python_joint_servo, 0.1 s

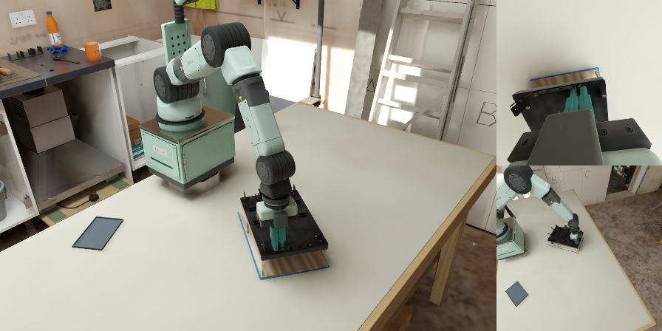R joints 14 54 -2 92 1 29 21, 527 -176 91, 7 -4 -100, -59 -81 -1, 6. Camera 1074 -875 838, -59 64 -50, 75 66 -3
arm.servo_j([0.243, 0.950, -0.029, 1.604, 0.009, 0.513, 0.373])
arm.gripper.move(0.006)

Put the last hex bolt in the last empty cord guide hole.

arm.servo_j([0.234, 0.950, -0.037, 1.603, 0.006, 0.514, 0.380])
arm.gripper.move(0.021)
